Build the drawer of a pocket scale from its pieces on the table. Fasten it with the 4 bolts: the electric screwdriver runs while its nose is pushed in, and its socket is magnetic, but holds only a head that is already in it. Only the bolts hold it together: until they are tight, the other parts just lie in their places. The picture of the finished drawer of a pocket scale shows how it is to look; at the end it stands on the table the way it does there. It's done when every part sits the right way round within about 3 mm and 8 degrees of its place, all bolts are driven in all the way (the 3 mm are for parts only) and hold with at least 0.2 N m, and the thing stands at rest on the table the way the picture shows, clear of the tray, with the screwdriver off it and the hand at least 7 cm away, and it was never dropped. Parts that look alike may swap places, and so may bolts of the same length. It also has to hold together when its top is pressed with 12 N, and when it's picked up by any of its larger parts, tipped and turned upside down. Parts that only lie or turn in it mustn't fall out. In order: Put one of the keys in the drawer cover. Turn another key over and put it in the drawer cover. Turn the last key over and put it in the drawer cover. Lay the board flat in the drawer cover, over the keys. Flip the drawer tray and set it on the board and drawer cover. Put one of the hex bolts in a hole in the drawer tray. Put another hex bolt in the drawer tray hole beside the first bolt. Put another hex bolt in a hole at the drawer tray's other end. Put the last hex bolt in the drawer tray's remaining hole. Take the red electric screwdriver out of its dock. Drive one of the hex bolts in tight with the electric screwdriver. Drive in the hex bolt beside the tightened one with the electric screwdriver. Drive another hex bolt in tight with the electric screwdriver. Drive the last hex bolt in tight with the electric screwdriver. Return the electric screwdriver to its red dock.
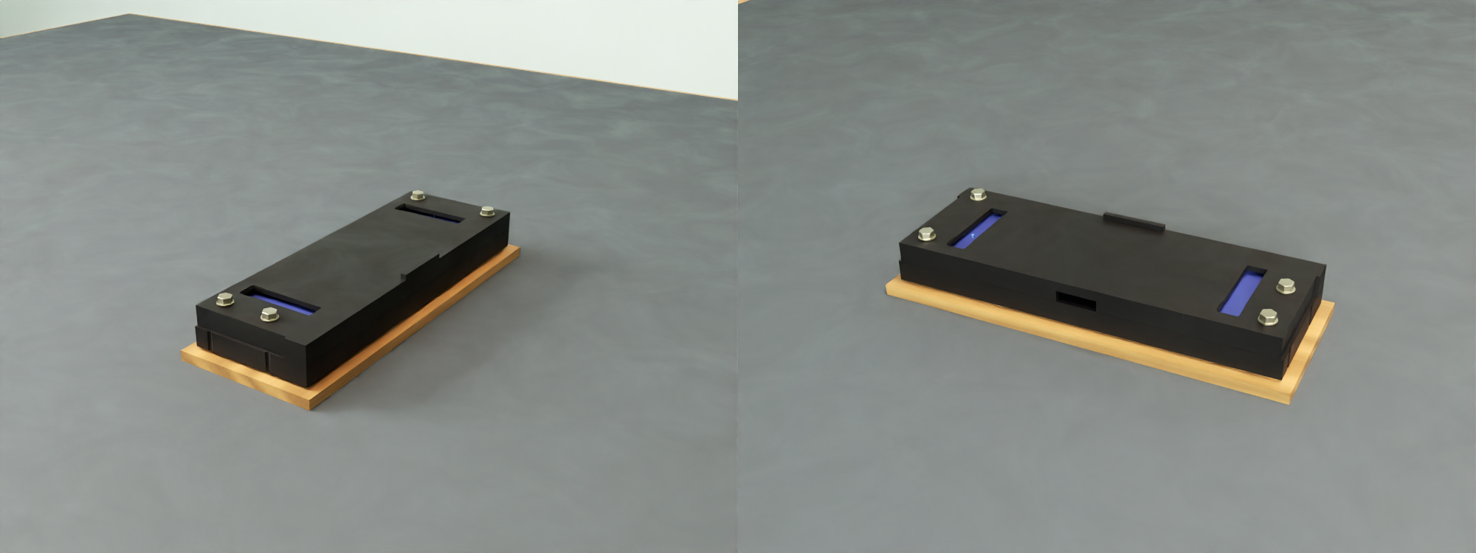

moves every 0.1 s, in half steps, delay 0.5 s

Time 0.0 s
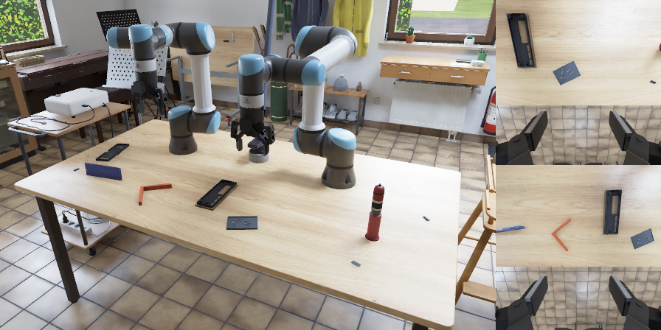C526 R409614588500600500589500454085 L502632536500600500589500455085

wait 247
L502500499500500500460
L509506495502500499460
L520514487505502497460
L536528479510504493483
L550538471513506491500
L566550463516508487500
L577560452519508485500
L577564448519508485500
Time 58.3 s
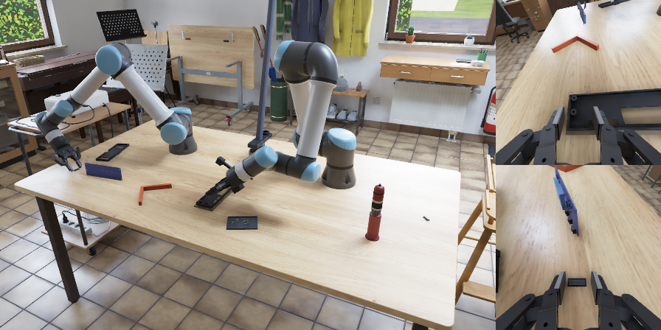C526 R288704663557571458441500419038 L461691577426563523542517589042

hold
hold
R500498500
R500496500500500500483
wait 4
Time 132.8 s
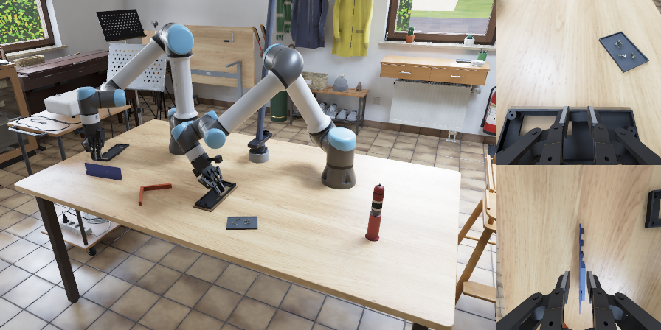C526 R325681644498600495532506595026 L467698591553579470456496410027

L500500500500502500515
hold
hold
hold
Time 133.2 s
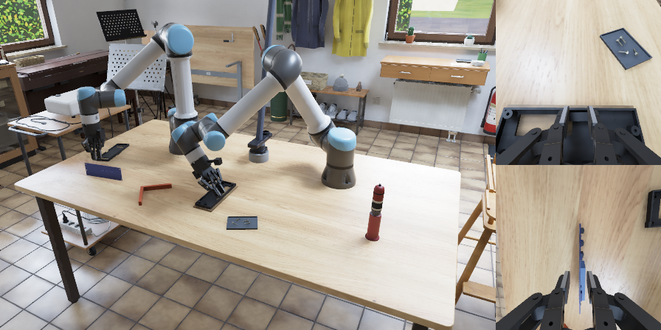C526 R325681644498600495532506595026 L467700591553579470456496410027

hold
hold
hold
hold
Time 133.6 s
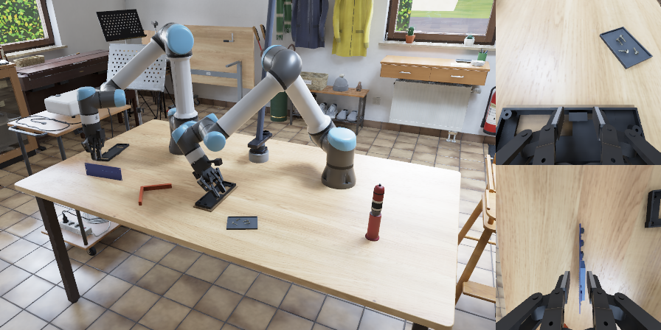C526 R325681644498600495532506595026 L467700591553579470455496411043

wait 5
L499500498498498501500
L499500494496498502500
L497500490
L494500489
L490500481
L483500468
L486500474
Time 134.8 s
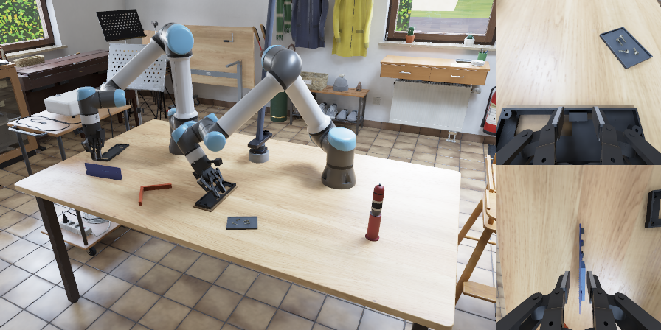C526 R325681644498600495532506595026 L467700591553579469456495410043

hold
L500496500
L502490504
L504484507
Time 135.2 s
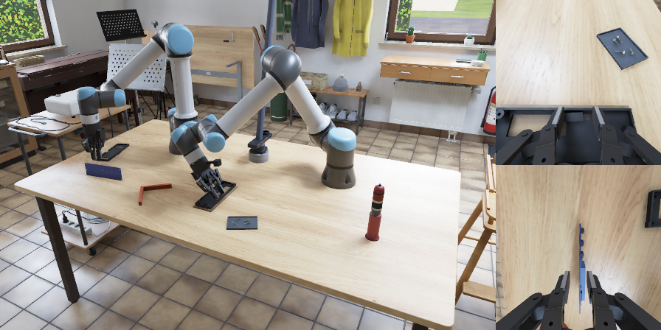C526 R325681644498600495532506595026 L465700587552579469456494410043

L505478509
L505472509
L504472507
L504478507
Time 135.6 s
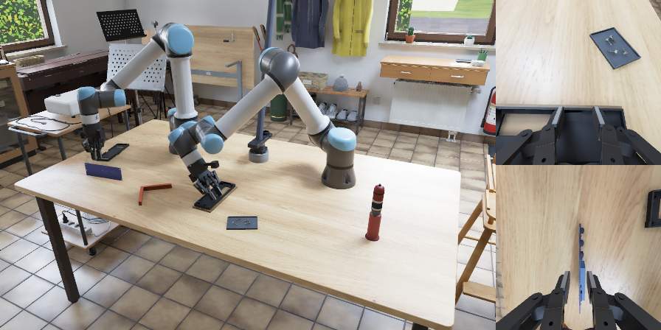C526 R325681644498600495532506595026 L464700585552579469456494410043

L505484504500500500500
L502490504
hold
L500500500
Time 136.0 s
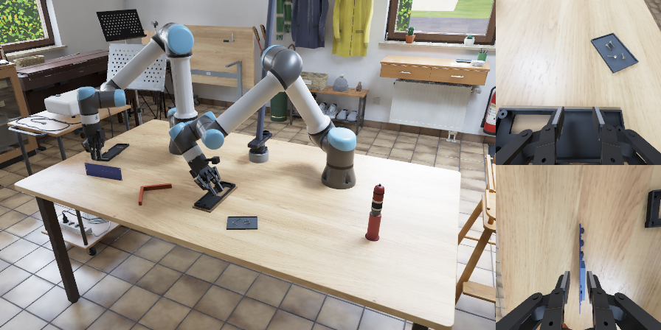C526 R325681644498600495532506595026 L465695586552579469456494411043

hold
hold
hold
hold
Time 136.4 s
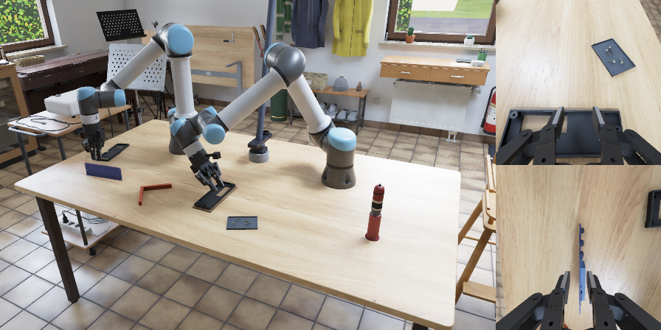C526 R325681644498600495532506595026 L466692587552580469456494411043

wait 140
R500502500
R501506502
R504514503
R505520502
R504526500
R503530501
R500532500
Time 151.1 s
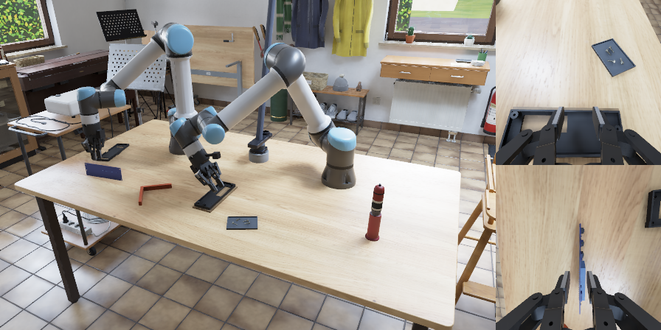C526 R325681644498600495532506595026 L466692587552579469456494411043

R499528498
R499520498
R500514500
R500508500
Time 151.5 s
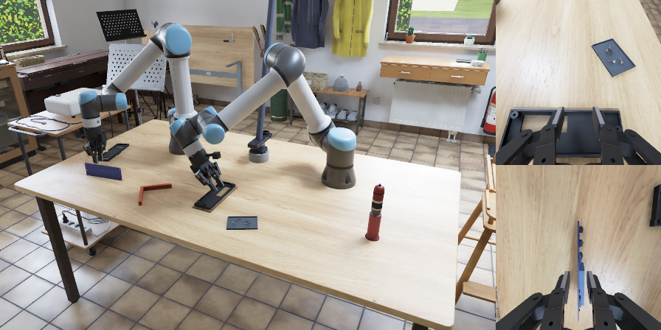C526 R325686645499600495532505595026 L466692587552579469456494411043

hold
R500500500
R500500500500500500474
hold
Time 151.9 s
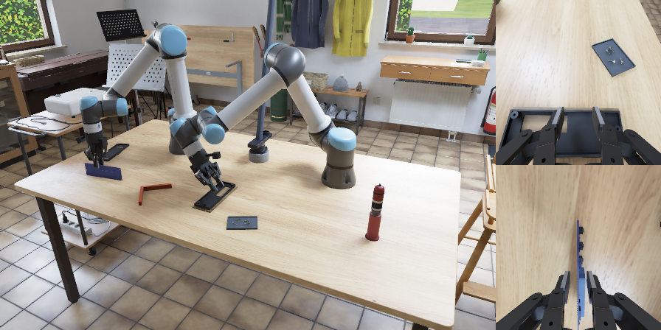C526 R325692645499600495532505595026 L466692587552579469456494411043

hold
hold
hold
hold
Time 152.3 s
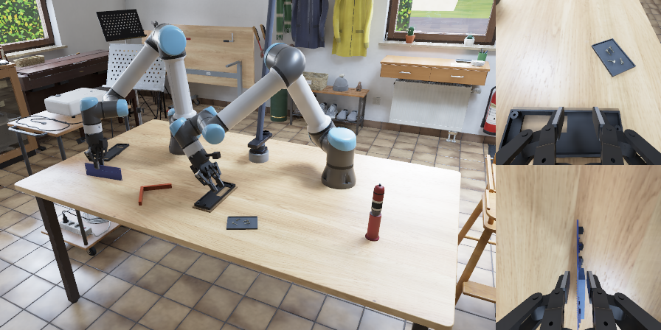C526 R325692645498600495532506595026 L466692587552579469456494411043

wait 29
L500500500500500500540
R500496500 L496498500501498502540
R501488502 L490494498504494503540
R501476502 L480488497508488502514
R500464500 L472482494512482505500
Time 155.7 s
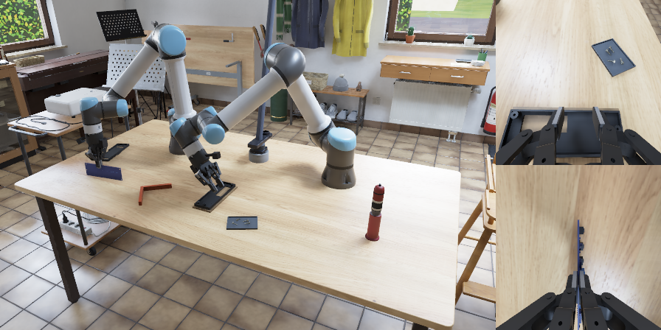C526 R325692645499600495532505595001 L466692587552579469456494411043

R508458494497498499500 L460472492515478508500
R519454485495496498500 L450464490520472508500
R538458473488494495500 L445464491522468507500
R557464458480490492500 L445464486523468508500
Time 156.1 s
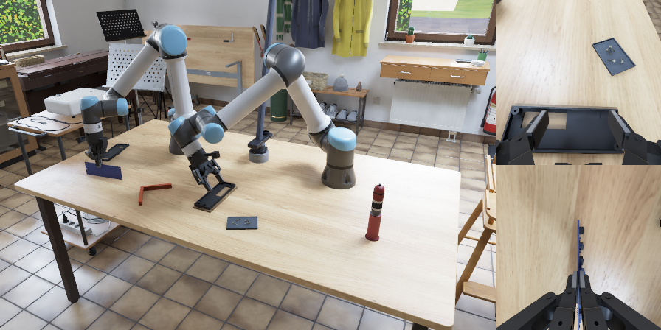C526 R326690645498600495532506595001 L463690587552581474460496408085

R575472449474488489500 L446464488523468508500
R586478445469486489500 L444462489523468508500
R592482442467484488500 L445466491523470508500
R598486437464484487500 L444466489523468508500
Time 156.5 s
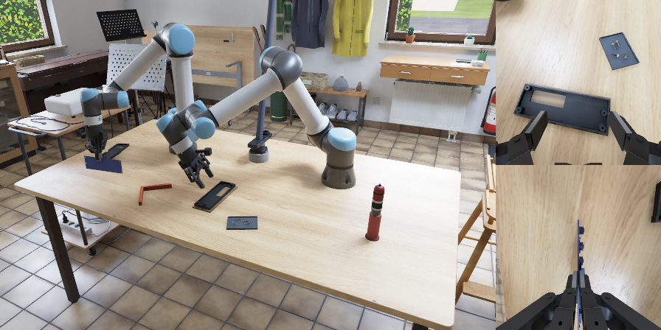C526 R330681642500600490530510595001 L454683585551586494478506403085

R601486435464484487500 L444466489523468508500
R600482438466484487500 L443464492523468508500
R595480440466482487500 L443462492523468508500
R597484439464482487500 L443462492523468508500
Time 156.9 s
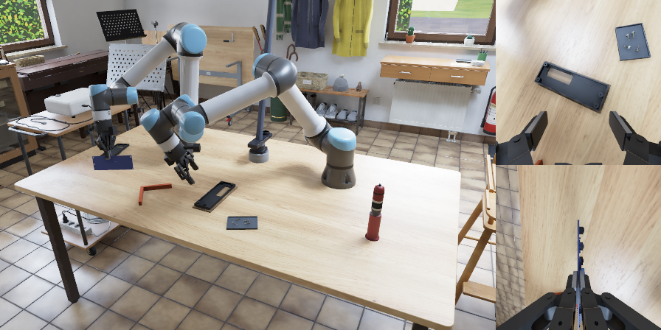C526 R347675630508595470521528594001 L442675583544588518500520402085

R598488441464484487500 L444462493523468508500
R598486441464484487500 L446464492523468508500
R595486440466484487500 L450474495521472509500
R585490443468486487500 L461488503517478507500
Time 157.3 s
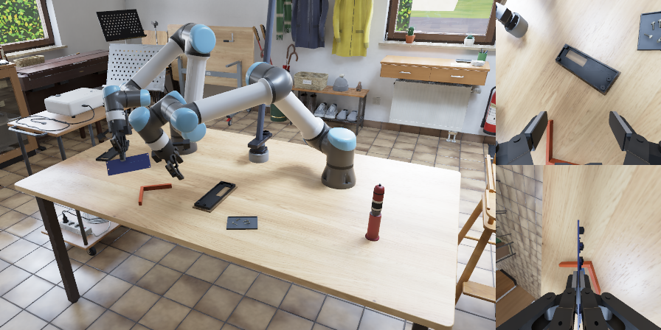C526 R366672618519586452515546588001 L431668581533586538518534408085

R570498449474488489500 L473502512512484505500
R552506461482492491500 L484514517506490503500
R535510472488494495500 L492518520505494502500
R522510482 L497516515
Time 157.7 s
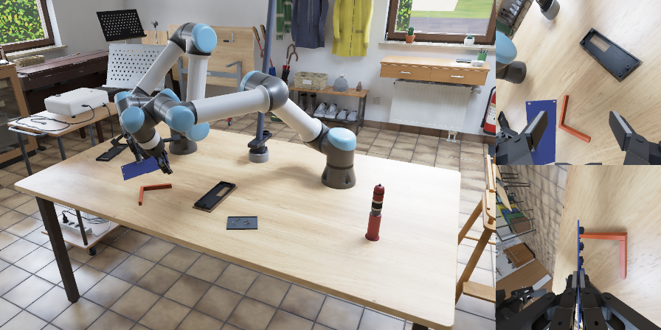C526 R389669604533568434509567574001 L418660580515580558536550421085

R509508491 L500508509
R503504496
hold
hold
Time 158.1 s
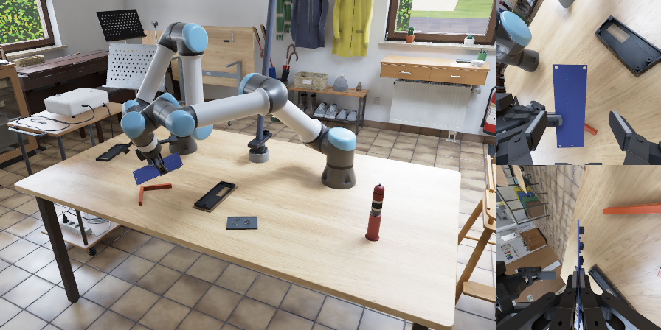C526 R402669595541557428508576565001 L414662583509577564542555428085

hold
hold
hold
hold
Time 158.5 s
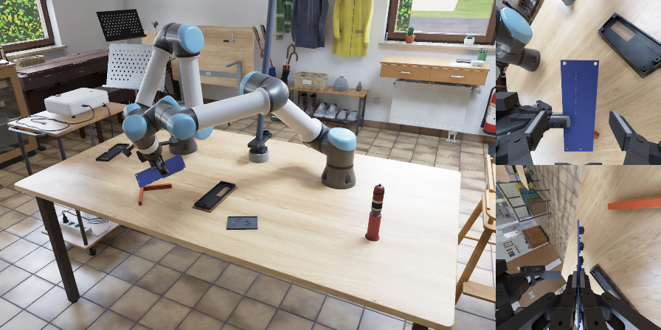C526 R403670593541556428508577564001 L414663584508576564542556428085

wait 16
L500502500
L501506502
L500512504
L500516509
L501518515
L503520519499500503500
L503524519
L506518515
L506512511
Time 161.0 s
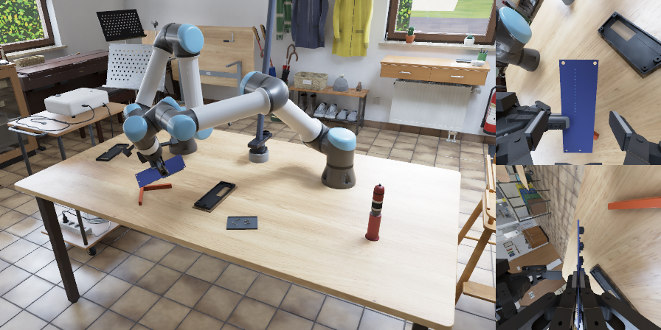C526 R403670593541556428508577564001 L414665585508576564542556428085

L501506506
L500504504
hold
hold
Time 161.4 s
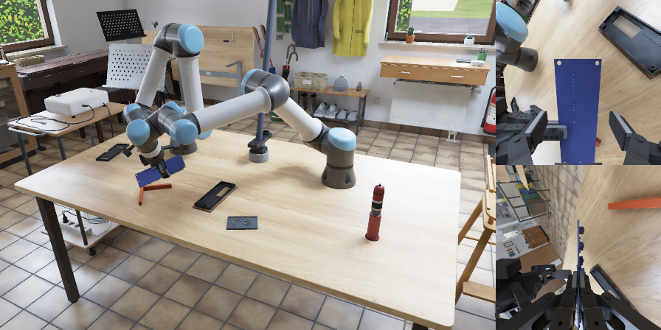C526 R403670593541556428508577564001 L415670589508576564541556428085

L500500500500500500472
hold
hold
hold
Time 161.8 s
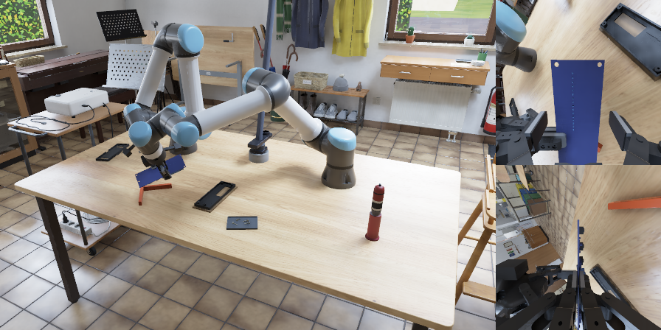C526 R403670593541556428508577564001 L415671590507577564541556428085

hold
L500502500500500500493
L500502500500500500504
hold
